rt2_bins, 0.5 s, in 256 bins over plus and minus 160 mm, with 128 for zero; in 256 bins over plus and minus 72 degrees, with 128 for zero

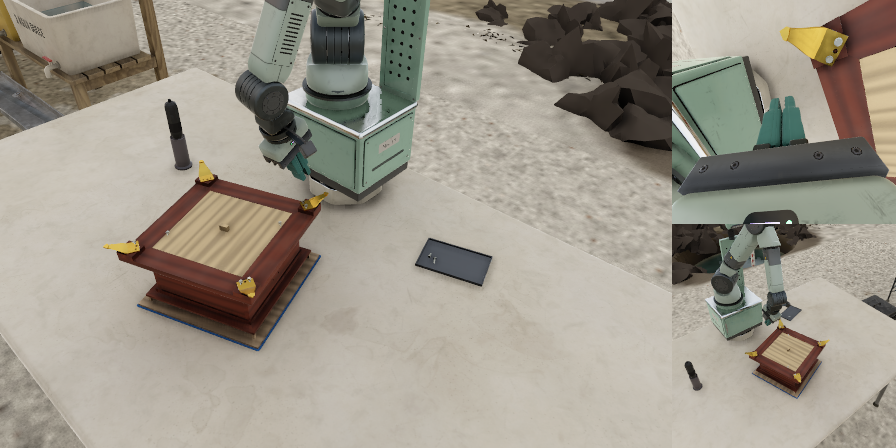R 227 75 946, -38 0 -93, 92 6 -38, 6. Camera 862 762 1583, -56 -52 -64, -68 73 0

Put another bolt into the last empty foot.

0 187 53 130 103 109 106 255
